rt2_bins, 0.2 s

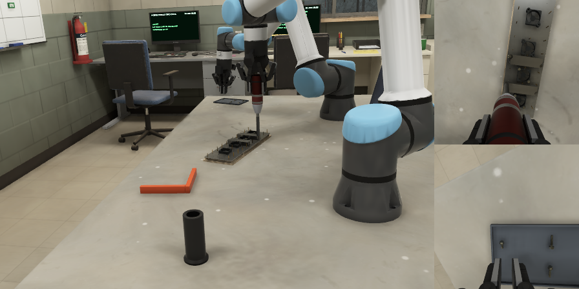R 593 -733 63, 8 -1 -100, -91 40 -8, 12. L 355 -48 201, 0 -1 -100, 98 -17 0, 36. Camera 210 1367 463, 19 -93 -31, -98 -18 -5

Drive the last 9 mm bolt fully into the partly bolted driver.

0 129 119 126 125 123 135 219 128 128 128 128 128 128 175
